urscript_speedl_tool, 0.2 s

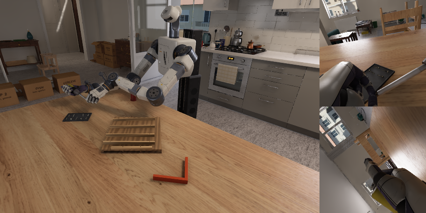R -615 395 1173, -33 -76 -56, -70 60 -40, 0, tips 68 94 79, 23 57 93, 5 50 88, -12 47 84, -29 50 78. L -447 507 1105, -50 86 1, 43 24 87, 0, tips 17 -40 106, 19 -52 108, 6 -45 62, -10 -43 56, -22 -42 51. Base. Camera 564, 1 43 90, 100 -1 0

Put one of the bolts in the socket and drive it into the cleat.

speedl(in_tool([0.000, 0.000, 0.000, 0.00, 0.00, 0.00]), a=5) # right
rq_move(255) # right
set_thumb([0.000, 0.000, 0.000]) # right
set_index([0.000, 0.000, 0.000]) # right
set_middle([0.000, 0.000, 0.000]) # right
set_ring([0.000, 0.000, 0.000]) # right
set_little([0.000, 0.000, 0.000]) # right
speedl(in_tool([0.014, 0.001, 0.003, 0.00, 0.00, 0.00]), a=5) # left
rq_move(254) # left
set_thumb([0.000, 0.000, 0.000]) # left
set_index([0.000, 0.000, 0.000]) # left
set_middle([0.000, 0.000, 0.000]) # left
set_ring([0.000, 0.000, 0.000]) # left
set_little([0.000, 0.000, 0.000]) # left
set_base([0.000, 0.000, 0.00])
